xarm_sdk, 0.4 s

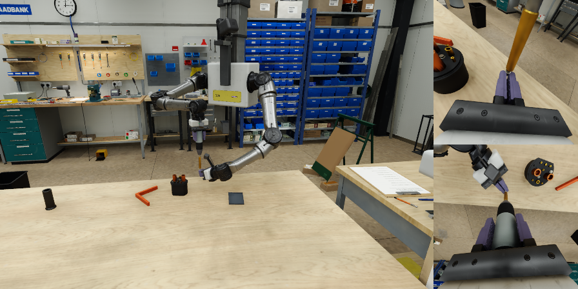R 456 32 290, 0 1 -100, 81 -59 0, 37. L 460 47 84, -18 -93 -31, -98 19 1, 3. Base. Camera 1534 801 689, -81 -49 -32, -52 86 -1
right.set_servo_cartesian([456.1, 32.4, 290.0, -179.9, -0.4, 54.2])
right.set_gripper_position(338)
left.set_servo_cartesian([459.6, 46.5, 83.8, 179.0, -72.0, -99.8])
left.set_gripper_position(26)
base.move(0.0, 0.0, 0.0)

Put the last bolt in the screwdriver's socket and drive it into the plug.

right.set_servo_cartesian([456.1, 32.5, 289.0, -180.0, -0.4, 54.2])
right.set_gripper_position(2)
left.set_servo_cartesian([460.6, 47.5, 84.7, 179.2, -72.1, -100.0])
left.set_gripper_position(3)
